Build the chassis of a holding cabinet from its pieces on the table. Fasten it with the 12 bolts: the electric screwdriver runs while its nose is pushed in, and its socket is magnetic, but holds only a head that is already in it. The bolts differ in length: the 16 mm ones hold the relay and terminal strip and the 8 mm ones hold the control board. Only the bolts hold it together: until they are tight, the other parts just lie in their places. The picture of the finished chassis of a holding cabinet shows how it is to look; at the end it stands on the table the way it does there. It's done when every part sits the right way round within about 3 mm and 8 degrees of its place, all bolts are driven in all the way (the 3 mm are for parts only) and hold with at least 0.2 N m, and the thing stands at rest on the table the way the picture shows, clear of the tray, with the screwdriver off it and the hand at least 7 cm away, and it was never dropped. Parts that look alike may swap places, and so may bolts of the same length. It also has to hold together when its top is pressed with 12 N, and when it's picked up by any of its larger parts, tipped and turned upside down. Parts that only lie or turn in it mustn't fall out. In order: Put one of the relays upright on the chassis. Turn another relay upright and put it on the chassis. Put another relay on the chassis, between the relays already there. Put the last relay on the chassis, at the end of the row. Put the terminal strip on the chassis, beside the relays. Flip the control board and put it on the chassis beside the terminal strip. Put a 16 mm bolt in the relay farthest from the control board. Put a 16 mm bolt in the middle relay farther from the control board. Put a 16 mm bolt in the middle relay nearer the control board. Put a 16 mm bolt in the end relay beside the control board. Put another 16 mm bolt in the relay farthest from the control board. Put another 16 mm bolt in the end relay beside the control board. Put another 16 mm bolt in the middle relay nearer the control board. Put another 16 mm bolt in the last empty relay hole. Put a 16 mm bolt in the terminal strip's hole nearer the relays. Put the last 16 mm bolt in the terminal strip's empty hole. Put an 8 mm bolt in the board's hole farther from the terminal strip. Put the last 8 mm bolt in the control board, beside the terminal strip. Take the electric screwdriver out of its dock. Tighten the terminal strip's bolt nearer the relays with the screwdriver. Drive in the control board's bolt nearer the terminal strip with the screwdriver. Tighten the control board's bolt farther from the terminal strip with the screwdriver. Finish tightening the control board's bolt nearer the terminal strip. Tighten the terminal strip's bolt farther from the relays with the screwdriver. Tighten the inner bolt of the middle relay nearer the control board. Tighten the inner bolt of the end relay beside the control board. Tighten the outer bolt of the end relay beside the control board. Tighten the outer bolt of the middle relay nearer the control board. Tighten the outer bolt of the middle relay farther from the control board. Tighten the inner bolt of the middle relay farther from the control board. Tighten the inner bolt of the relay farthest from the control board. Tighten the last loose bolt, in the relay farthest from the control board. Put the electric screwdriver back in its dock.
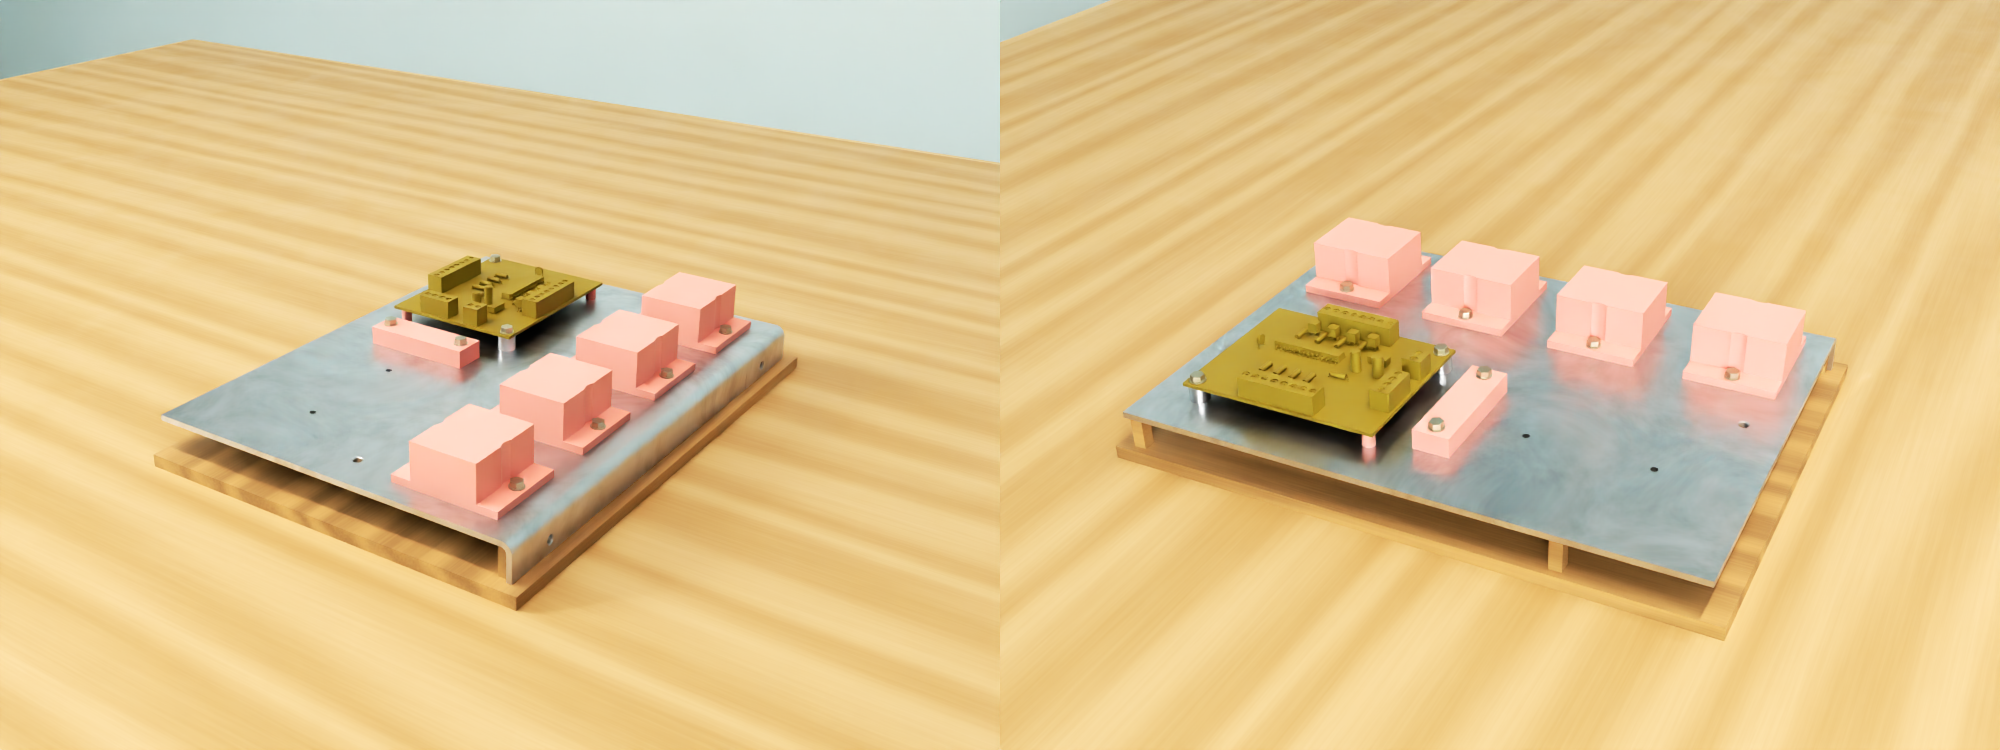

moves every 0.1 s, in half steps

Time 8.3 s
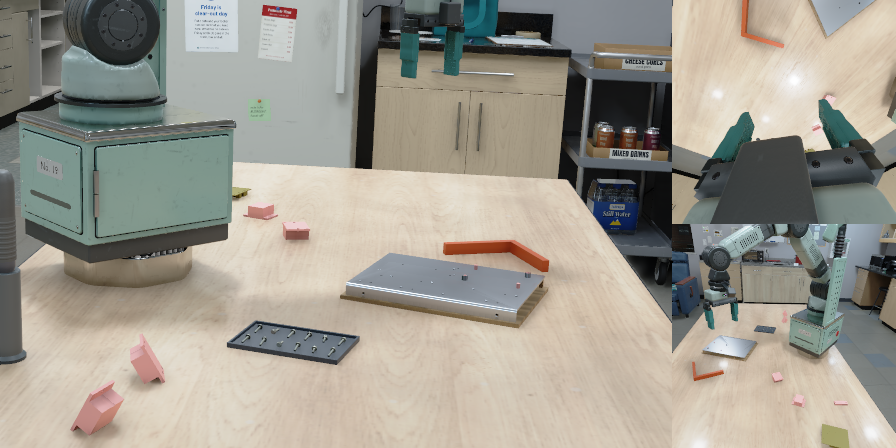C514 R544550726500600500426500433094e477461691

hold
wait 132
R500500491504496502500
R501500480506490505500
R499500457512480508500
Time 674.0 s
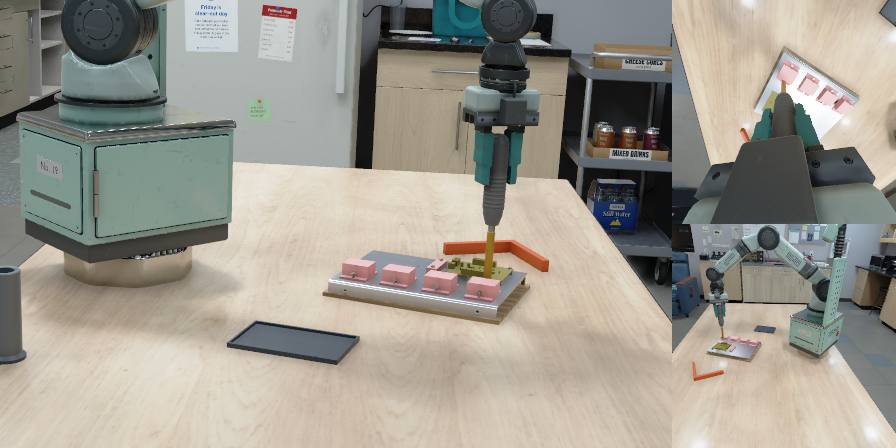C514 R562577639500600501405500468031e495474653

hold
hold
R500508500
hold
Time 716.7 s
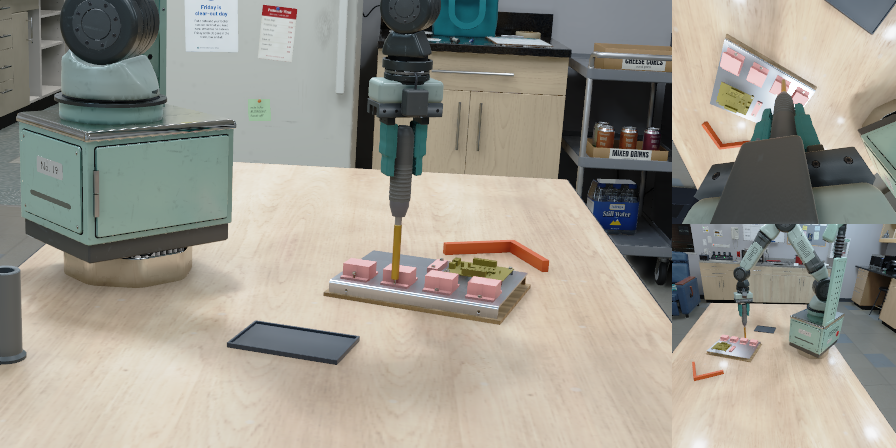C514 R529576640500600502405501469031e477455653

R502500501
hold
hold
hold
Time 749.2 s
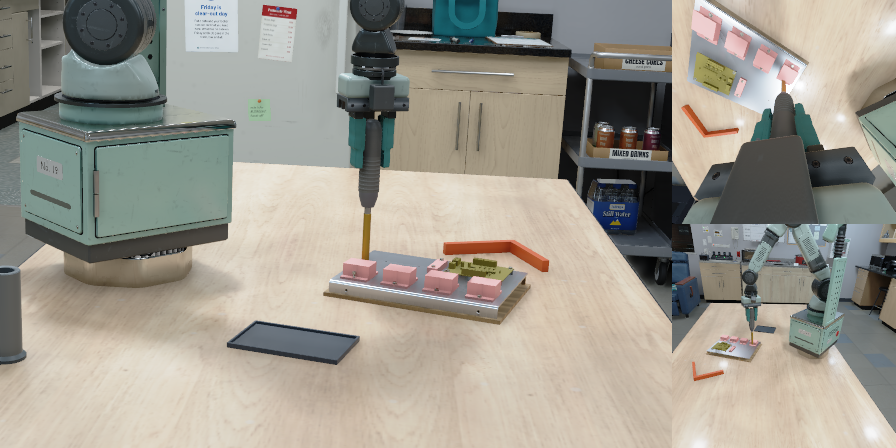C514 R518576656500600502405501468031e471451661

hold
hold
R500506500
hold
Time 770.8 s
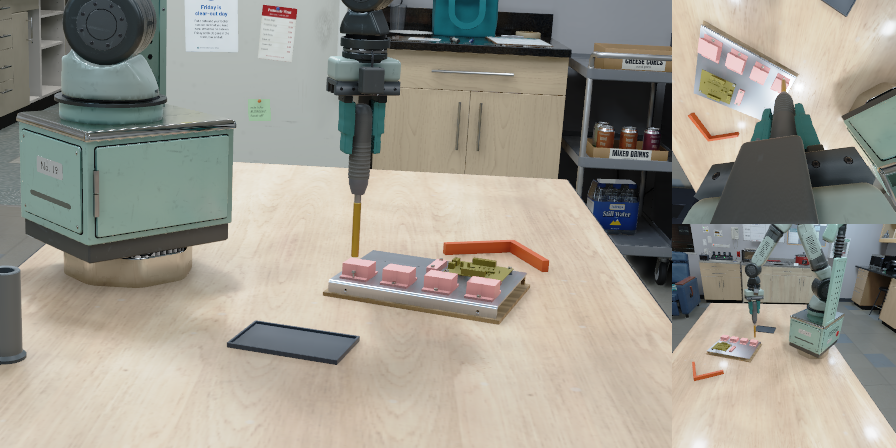C514 R514570647500600501404500471031e464447659

R501494494
hold
R501496498
hold
hold
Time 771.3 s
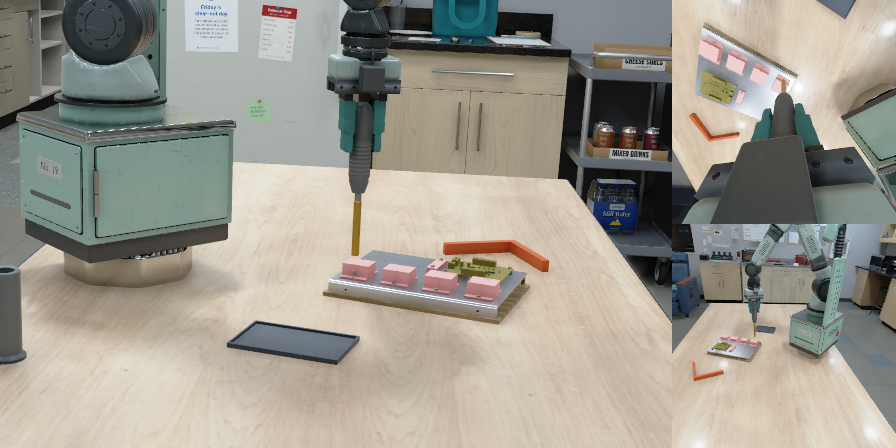C514 R514569646500600501404500471031e464447658

hold
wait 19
R499502502
R498512504
R495520502503500499500
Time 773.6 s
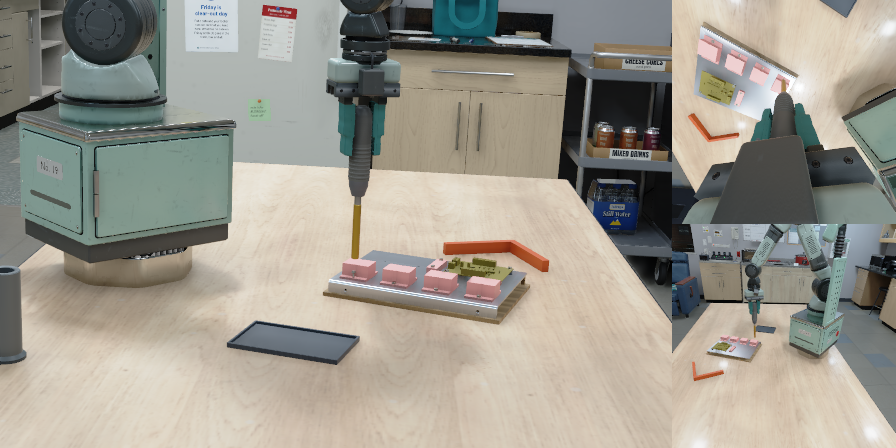C514 R514571646500600501404500471031e465447658

R496520500
R498516499
R502510501
R501508503
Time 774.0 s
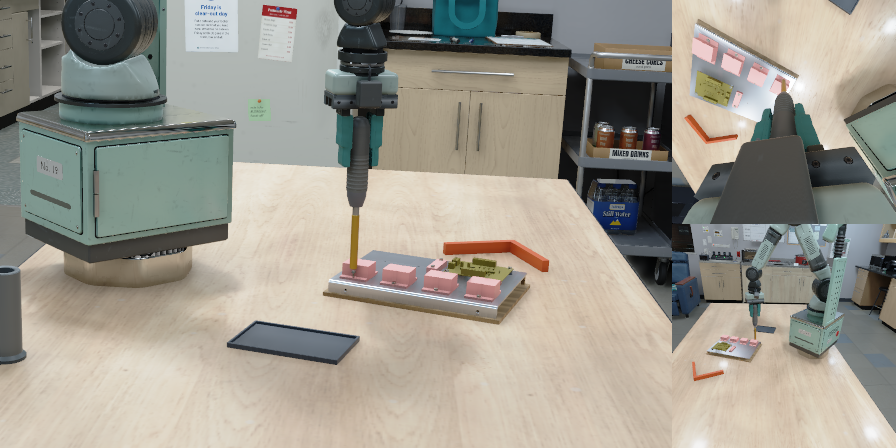C514 R513574646501600502404501471031e467449657

R501508503
R500506500
R502500496
R500500496500500500500
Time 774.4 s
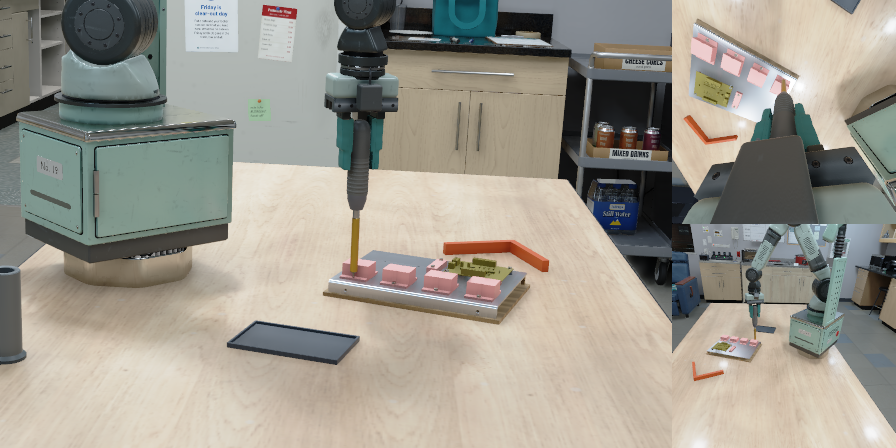C514 R514575646501600502404501471031e468449657

R500500500
hold
hold
R500502500
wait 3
R500504500
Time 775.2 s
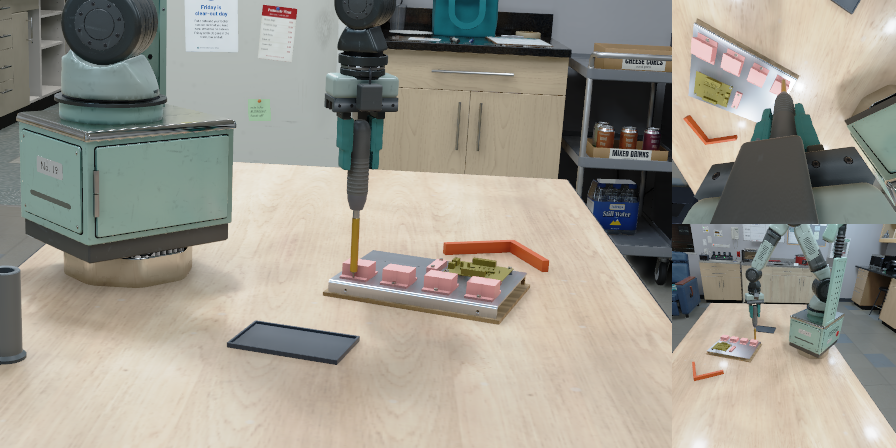C514 R514575646501600502404501471031e468449657

R500506500
R500506500
R500506500
hold
hold
R500506500
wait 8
R500502500
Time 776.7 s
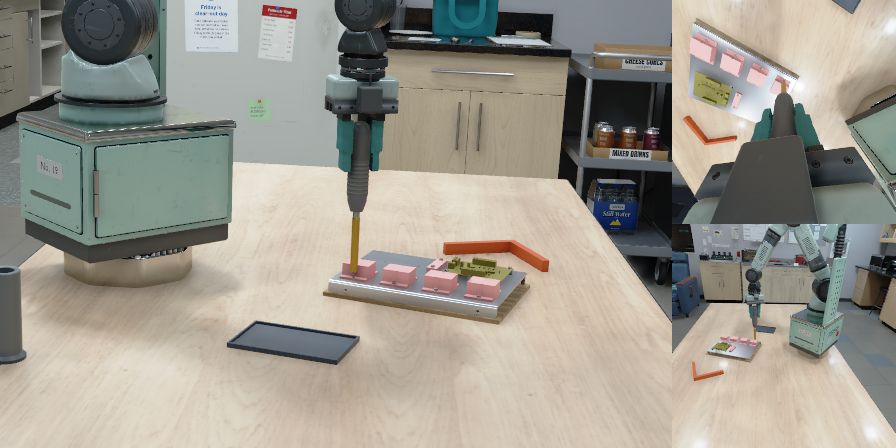C514 R514576646500600502404501471031e469450657

R500494500
R497492501
R501496503499500502500
R501500503
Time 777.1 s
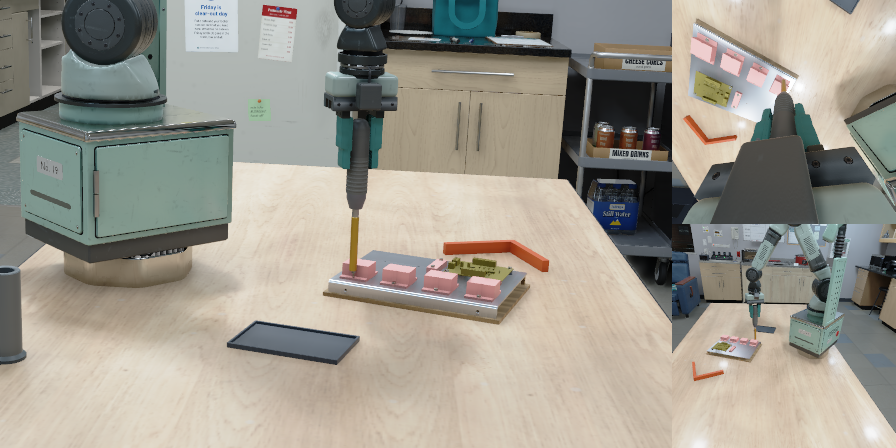C514 R514575646500600501404500471031e468449658

R501502503
R499502502
hold
hold
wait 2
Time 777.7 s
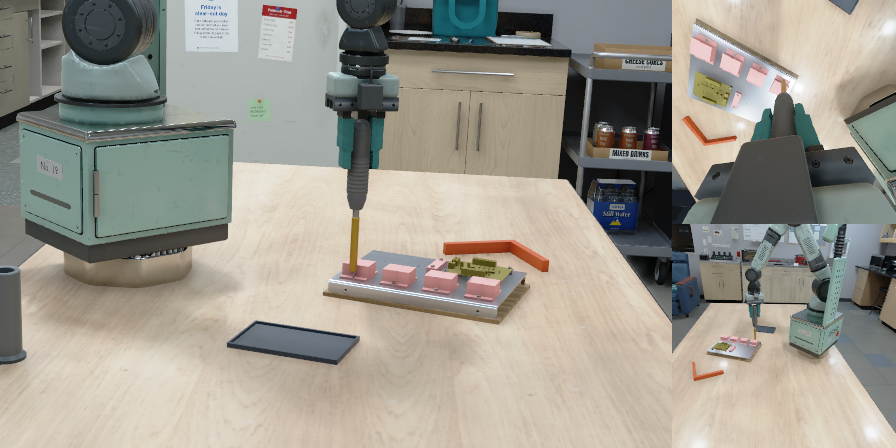C514 R514575647500600501404500471031e469449658

R500504500
R500506500
hold
R499506502
hold
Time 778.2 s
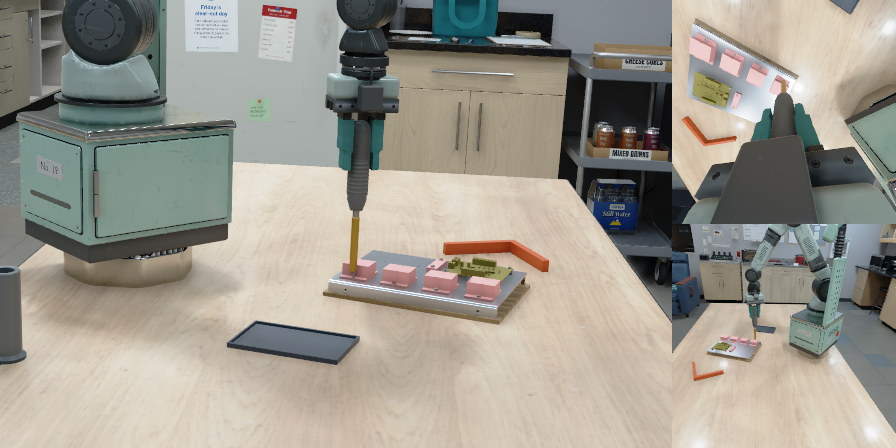C514 R514576647500600501404500471031e469450658

R499506502
hold
hold
R500506500
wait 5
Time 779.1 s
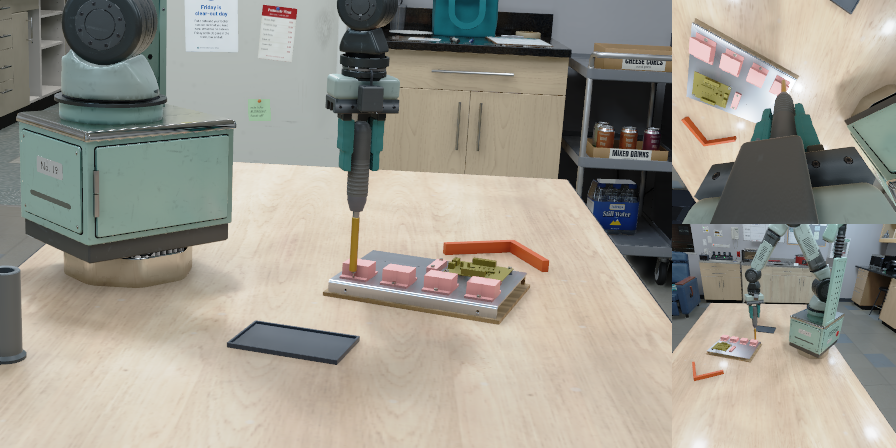C514 R514576647499600501404500471031e469450658

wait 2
R499502502
R499496502
R498494499
R496498498
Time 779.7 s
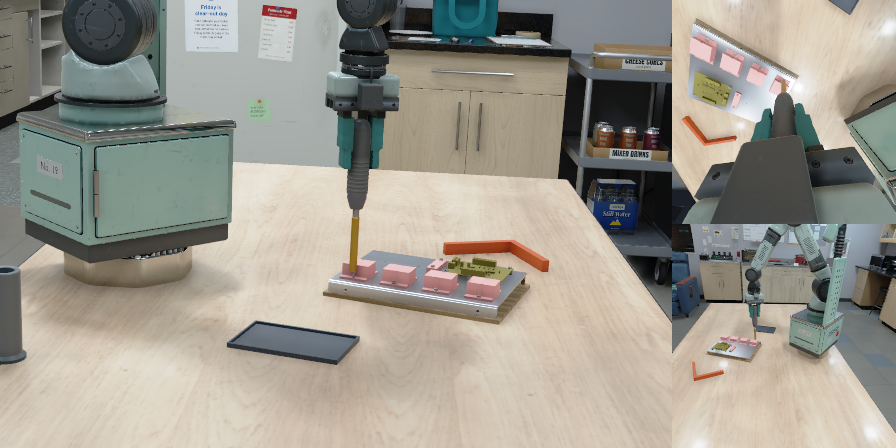C514 R514575647500600501404500471031e469449658

R497500496
R499502497
R500504500
hold
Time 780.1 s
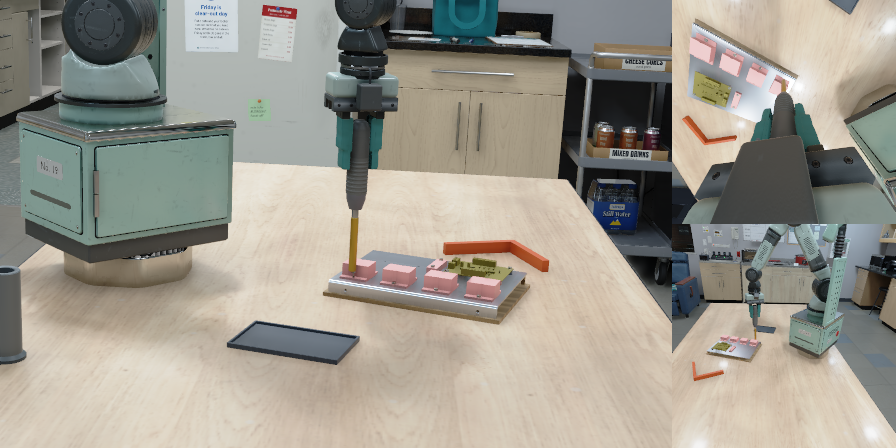C514 R513575646500600502404500471031e469449657

hold
hold
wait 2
R500506500
R500508500
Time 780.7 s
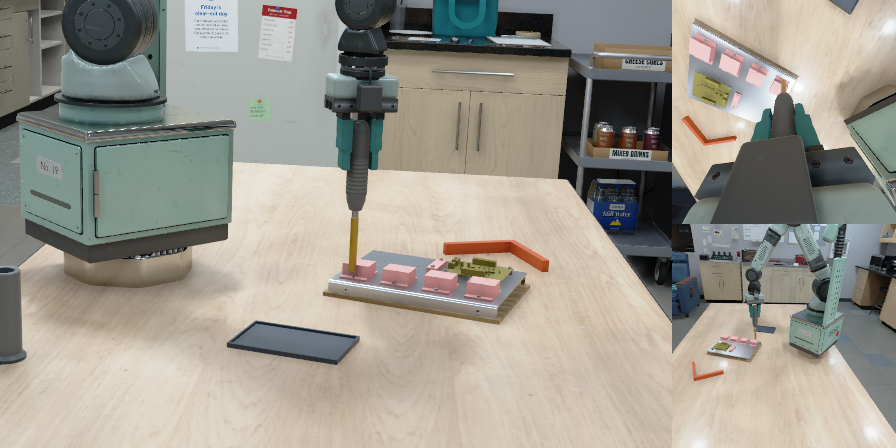C514 R513576646500600501404500471031e469450658

hold
R500506500
hold
hold
hold
hold
R500506500
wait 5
R498502499
R498478499
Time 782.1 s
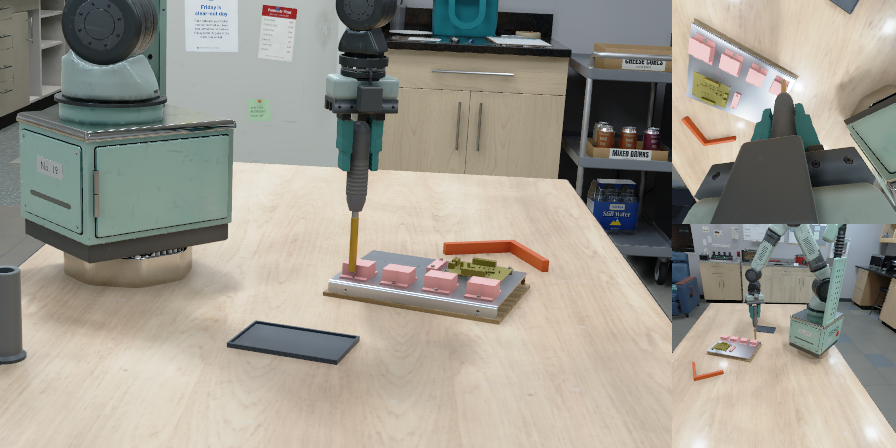C514 R513576646500600502404500471031e469450657

R500454500
R502464501
R500484500
hold
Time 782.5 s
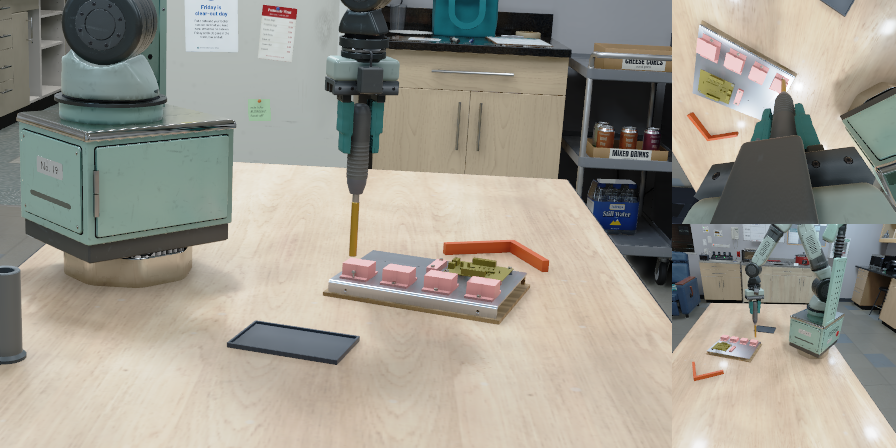C514 R513569646500600501404500471031e464447658

hold
hold
R503498499
R505496498498500499500
R506496496
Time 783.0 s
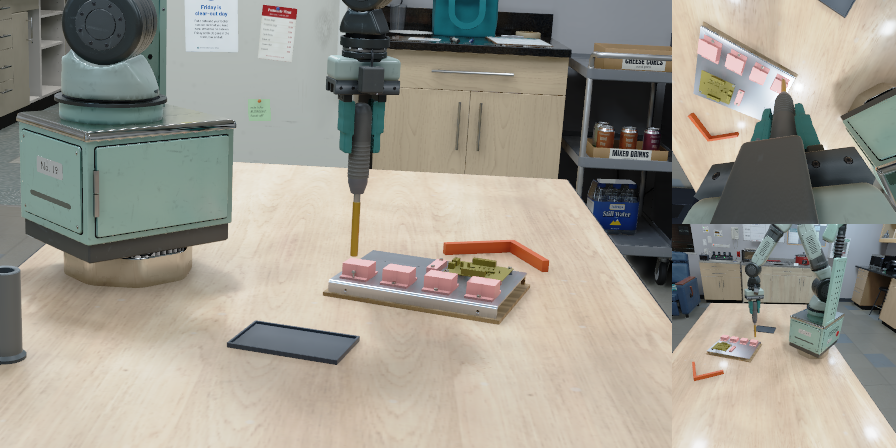C514 R514569646500600501404500471031e464447658

hold
hold
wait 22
R499502502
R496512503503500499500
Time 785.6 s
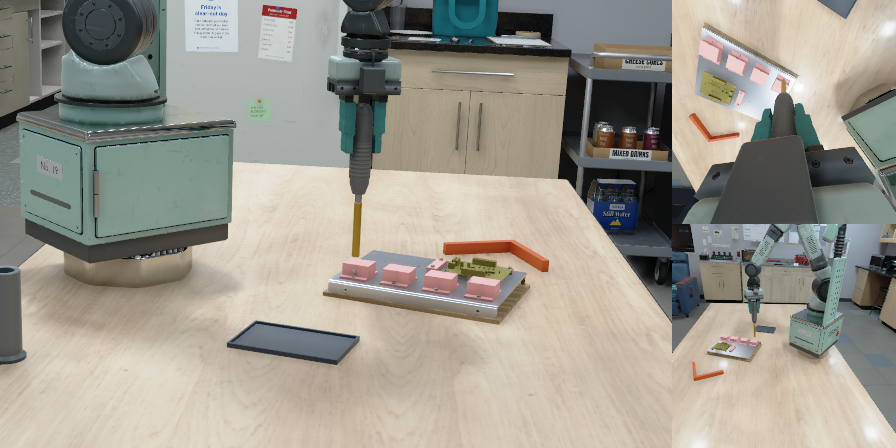C514 R514570646500600501404500471031e464447658

R496518503
R497520501
R499516502
R501510503
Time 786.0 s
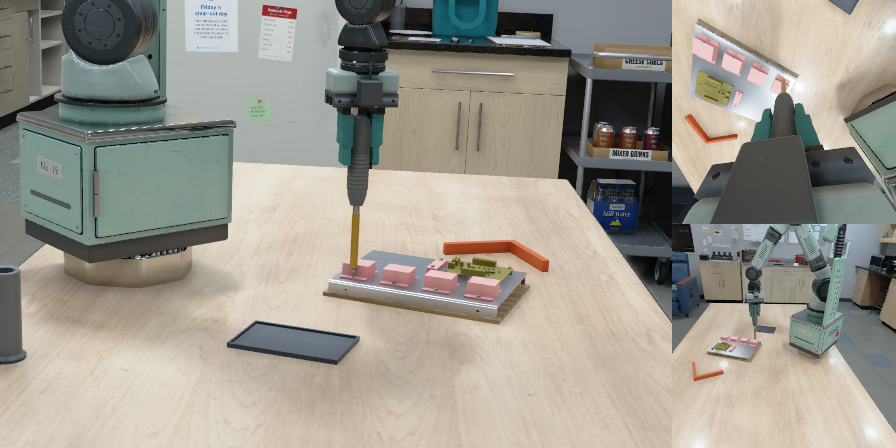C514 R514574646500600501404501471031e467449658

R501508503
R501510503
R500508500
R502506496
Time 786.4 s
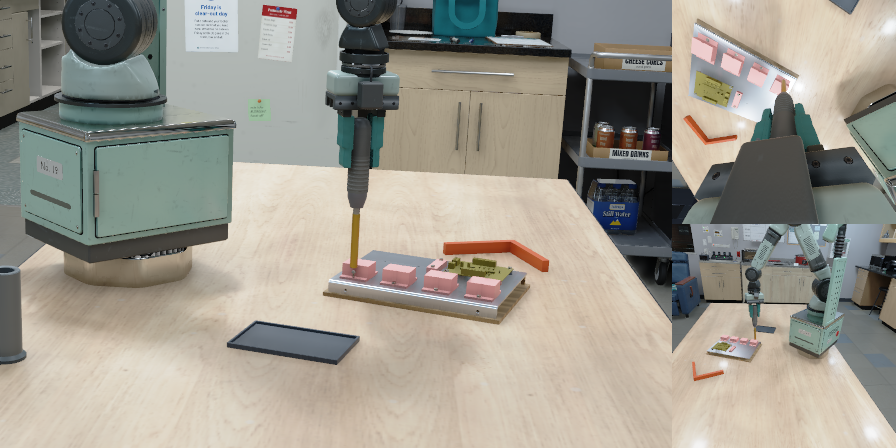C514 R514574646500600502404500471031e468449658

R500506496
R499506497501500498500
hold
hold
hold
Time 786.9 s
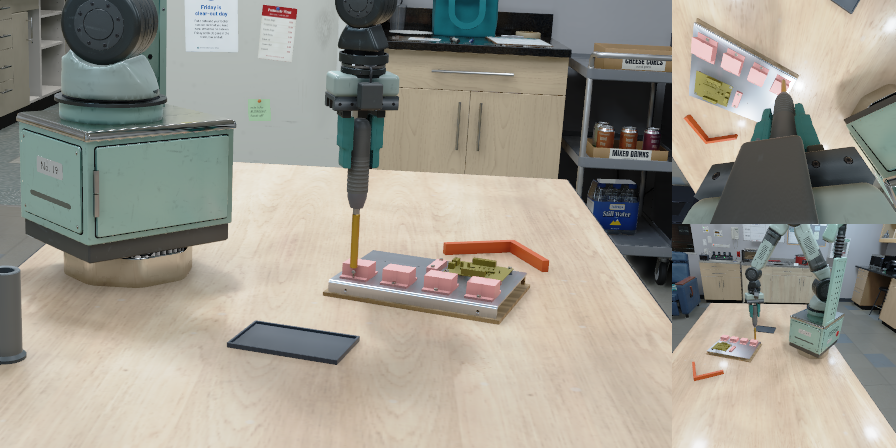C514 R514575646500600503404501471031e468449657

hold
hold
R500506500
R500508500
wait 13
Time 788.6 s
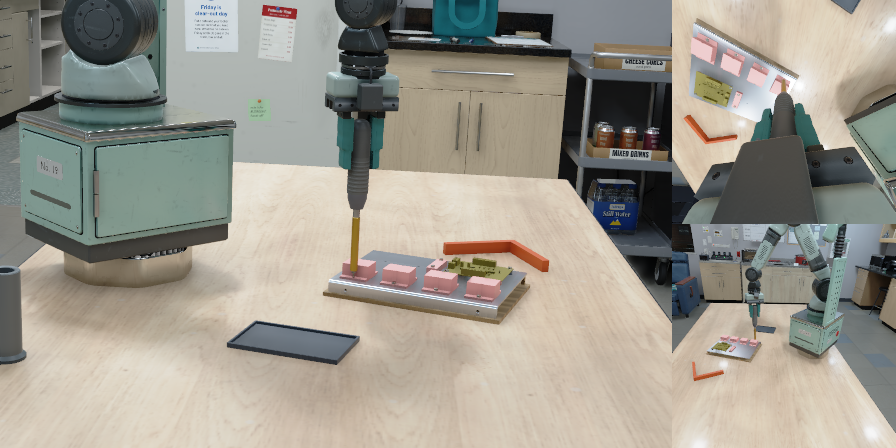C514 R514575646500600502404501471031e469450657

hold
R500498500
R500496500
R499496502
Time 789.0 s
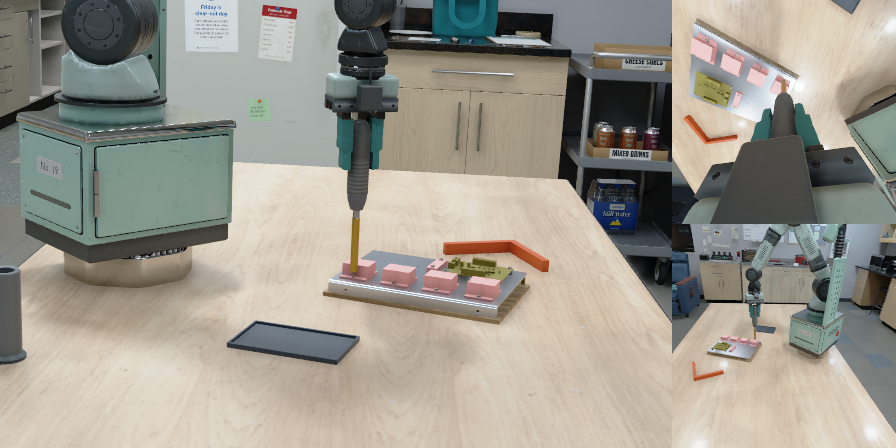C514 R514575646501600502404501471031e468449657

R499496506497500501500
R499500506
R501502503
R500502500
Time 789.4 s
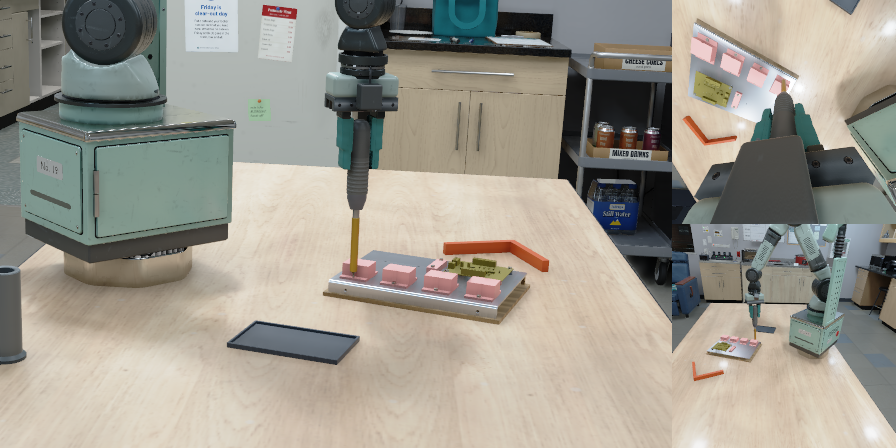C514 R514575647500600501404501471031e468449658

hold
R499502502
hold
hold
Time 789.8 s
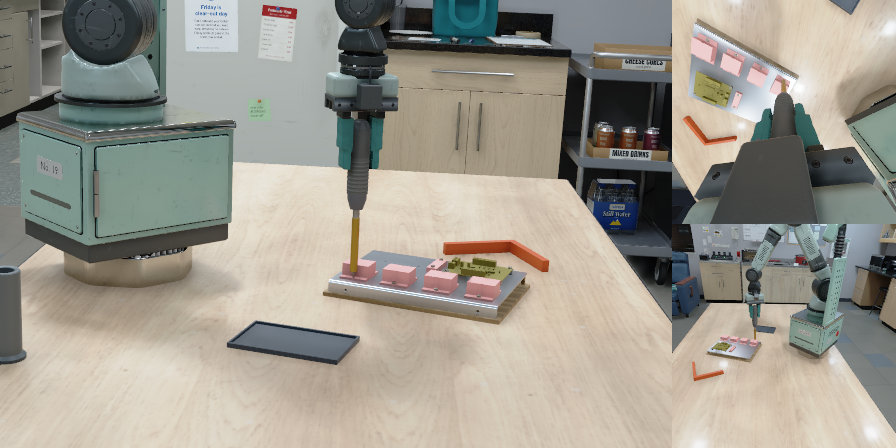C514 R514575647500600500404501471031e468449658

R499504502
R499506502
R499506502
R500506500
R500506500
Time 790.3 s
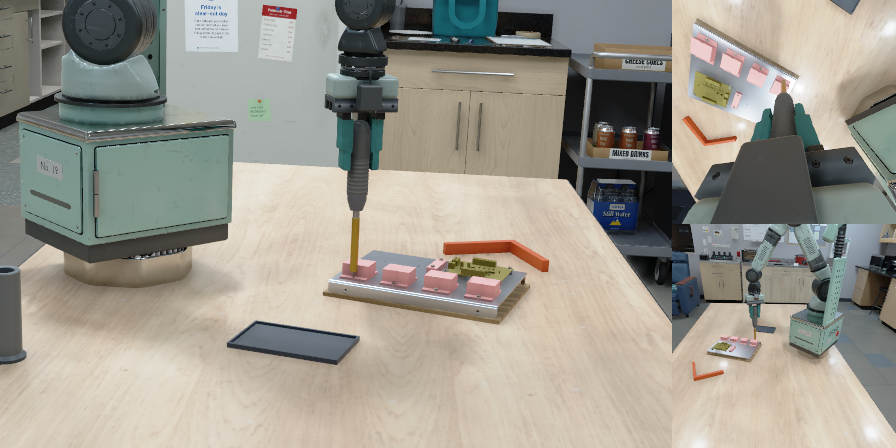C514 R514576647500600500404500471031e469450658

R499506502
R499506502
hold
hold
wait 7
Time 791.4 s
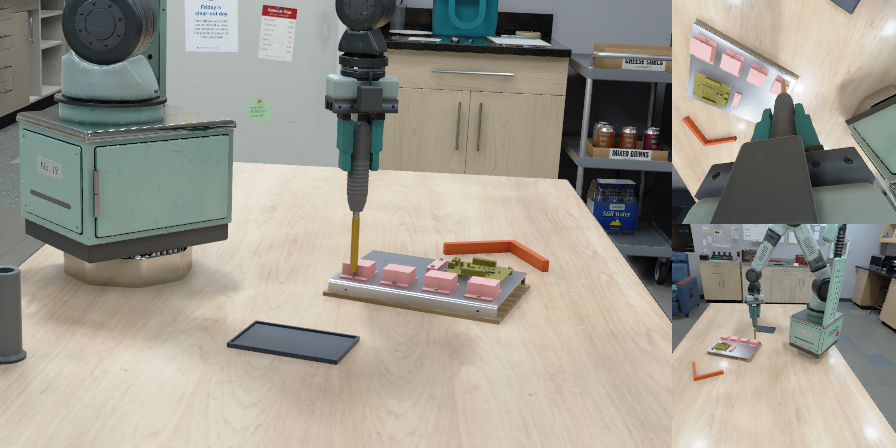C514 R514576647500600500404500471031e469450658

R499498502
R500494500
R499496497
hold
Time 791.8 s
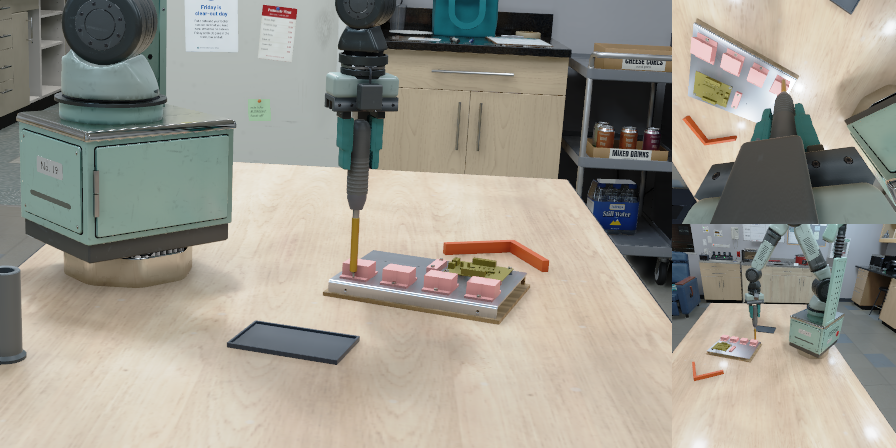C514 R513575647500600501404500471031e468449658

R499500497
R501504498
hold
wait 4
R500504500
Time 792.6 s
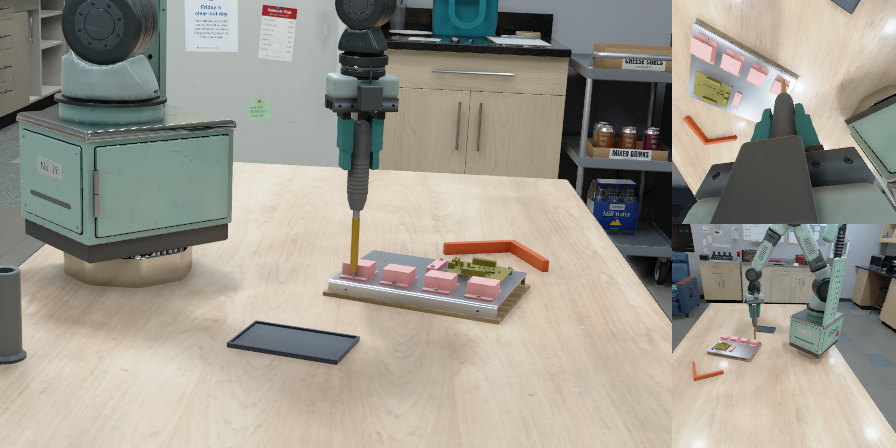C514 R514575646500600502404501471031e469449657

R498506499
R498508499
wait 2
R500506500
hold
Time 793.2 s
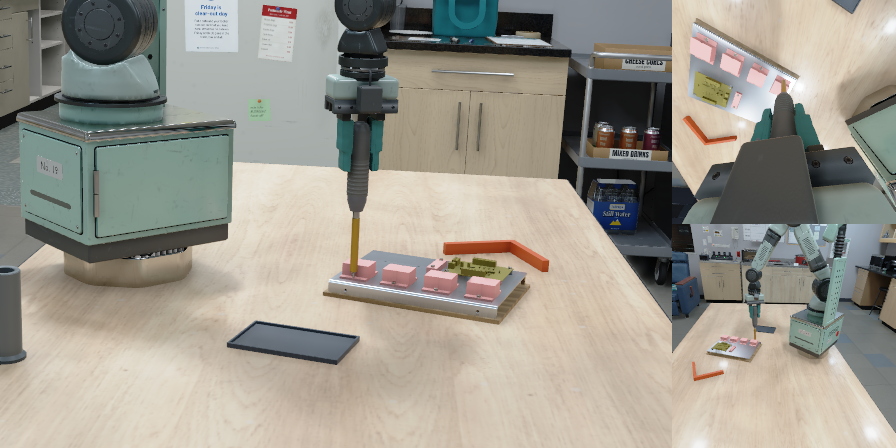C514 R514576646500600502404501471031e469450657

hold
hold
hold
hold
hold
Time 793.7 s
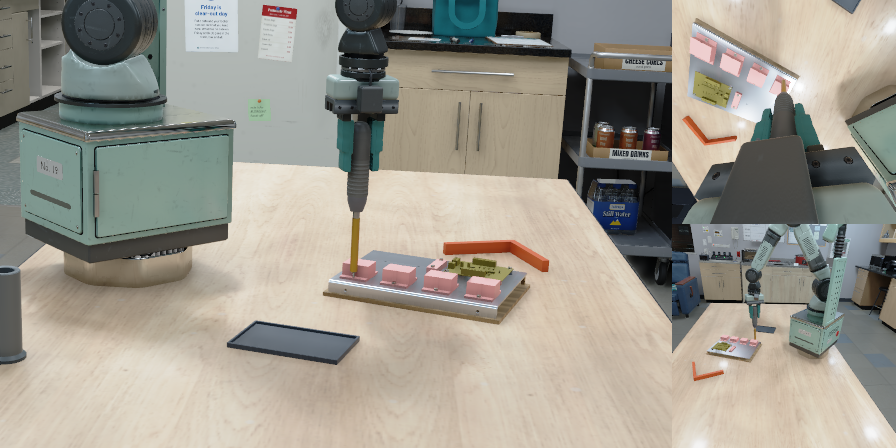C514 R514576646500600502404501471031e469450657

hold
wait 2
R498484499
R498456499
R500460500
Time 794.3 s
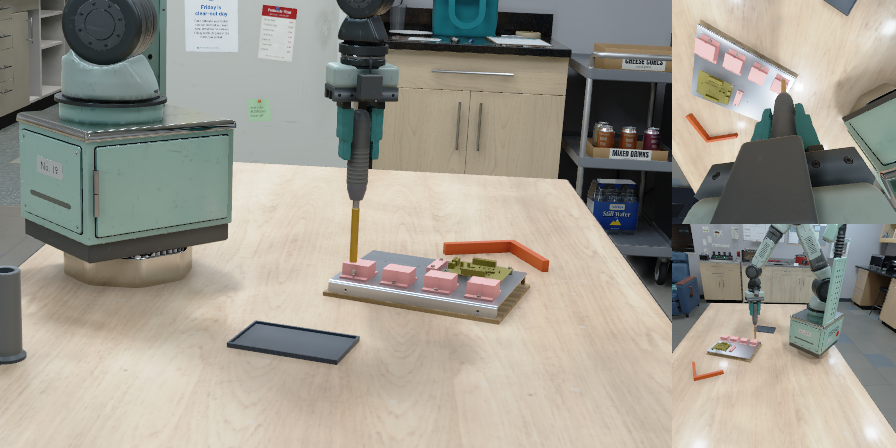C514 R513570646500600501404501471031e466448658

R502482501
R500496500
hold
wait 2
R502496496
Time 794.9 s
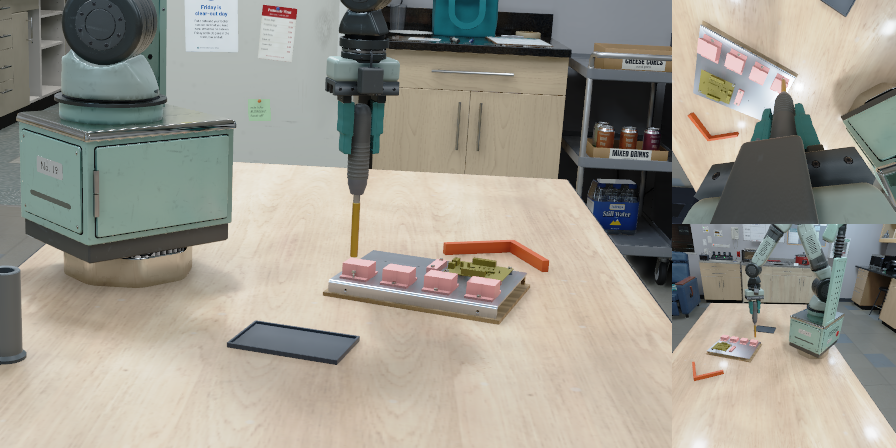C514 R513569646500600501404500471031e464447658

R504494493
R503494495
hold
R499498502498498499500
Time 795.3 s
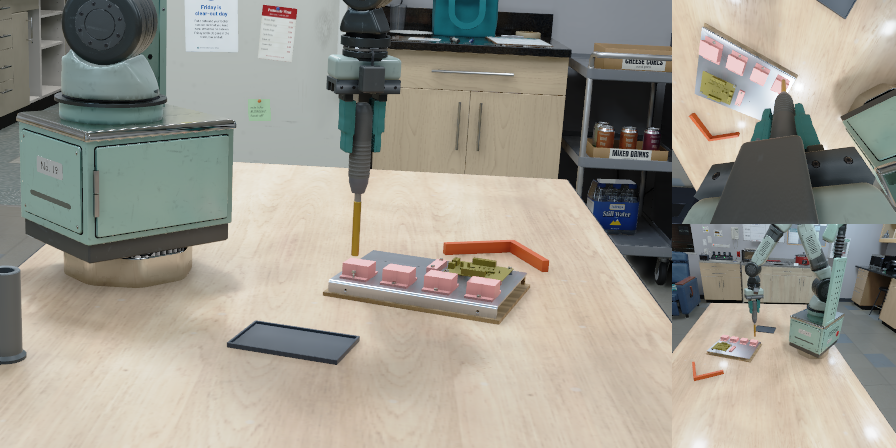C514 R514569645500600501404500471031e464447658

hold
R499498502
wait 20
R500500500
R502508501502500501500
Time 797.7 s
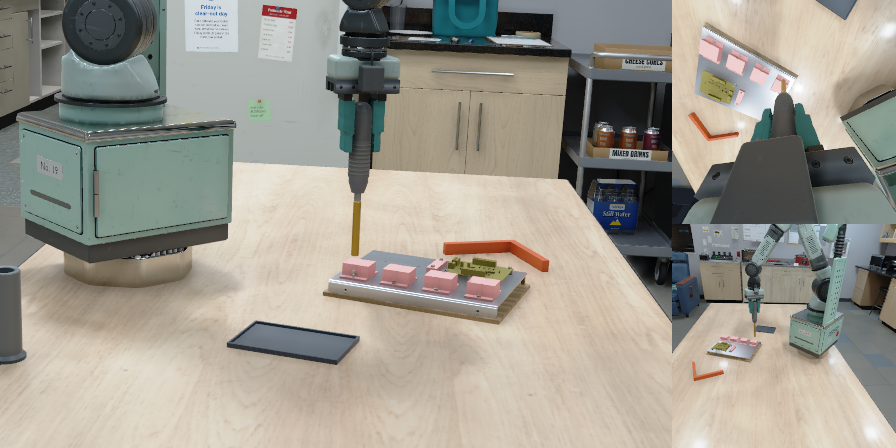C514 R514569646500600500405500470031e464447658

R500516504
R498518504
R499518502
R501514503
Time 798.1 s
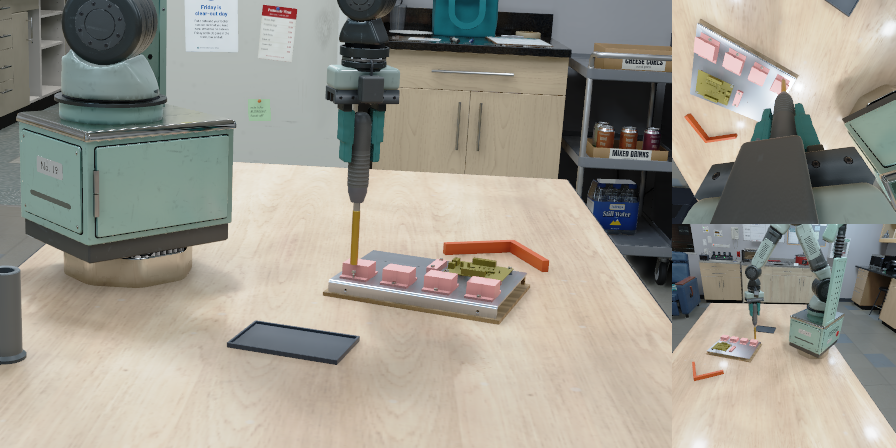C514 R514572646500600501405500470031e467448658

R501510503
R501508503
R501506503
R500502496503500499500
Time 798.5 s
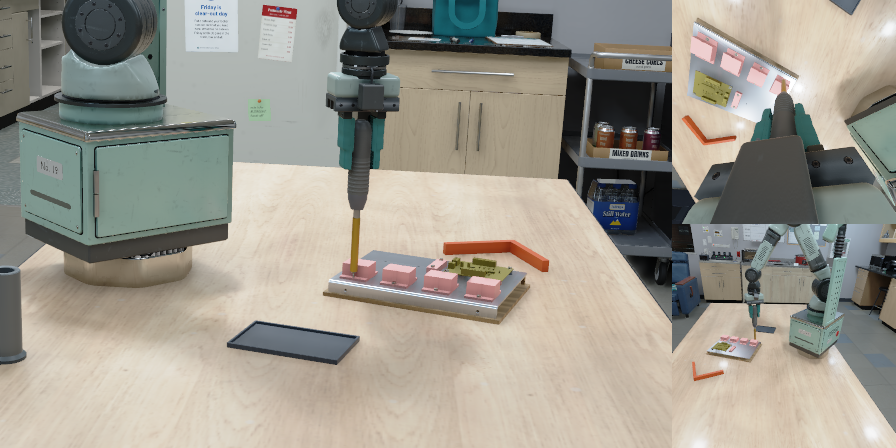C514 R514575647500600500405500470031e469450658

R500500491
hold
R500500500
hold
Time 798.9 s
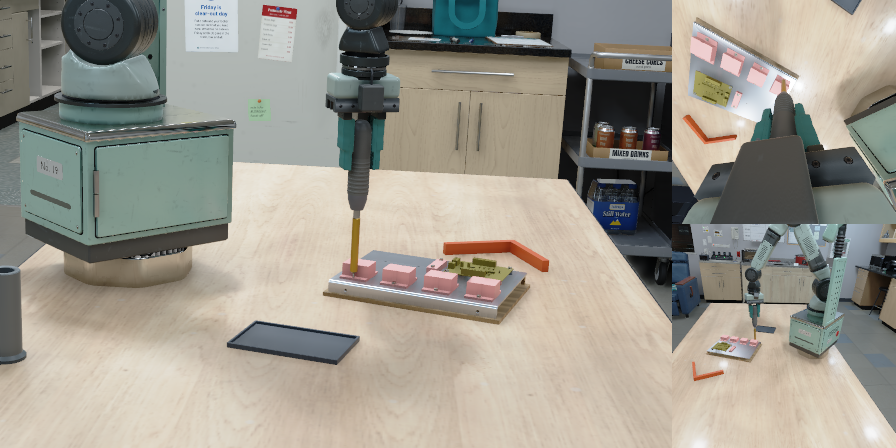C514 R514575646500600503405501470031e469450657

hold
hold
hold
hold
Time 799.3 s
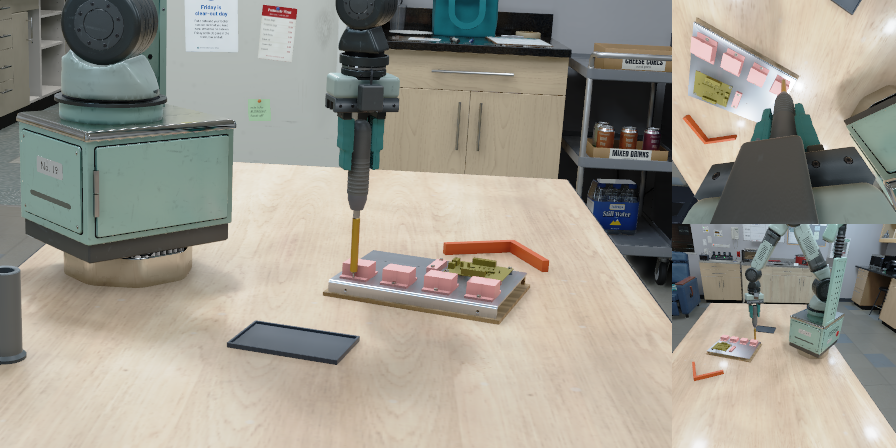C514 R514575646500600502405501470031e469450657

R500504500
R500506500
R500506500
R500506500
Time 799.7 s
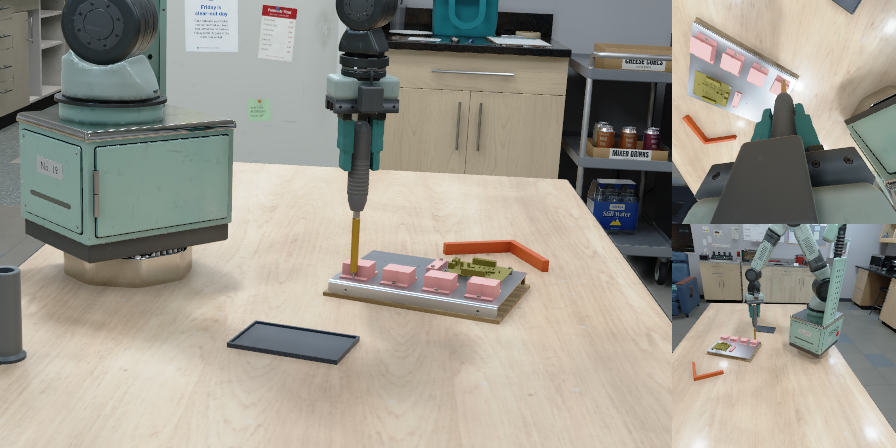C514 R514576646500600502405501470031e469450657

R500506500
hold
R500506500
hold
hold
R500506500
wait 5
R500504500
R500498500
R499492502498500499500
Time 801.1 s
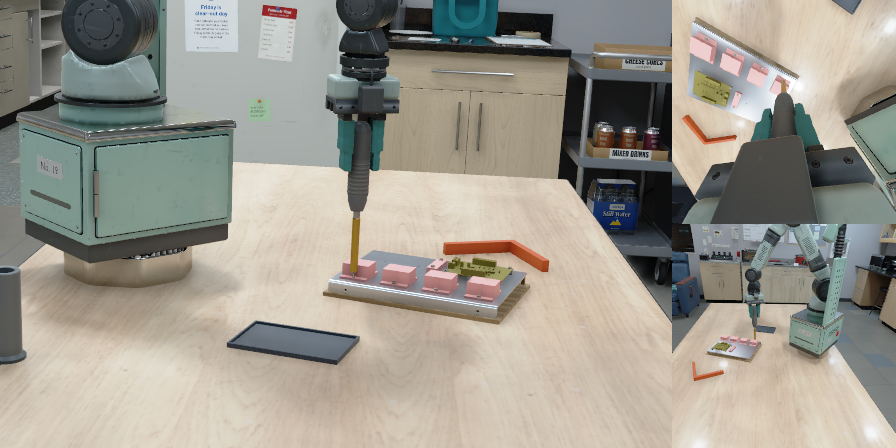C514 R514575646500600502405501470031e469450657

R497496505496500498500
R498498508496500498500
R500500504
R499502502
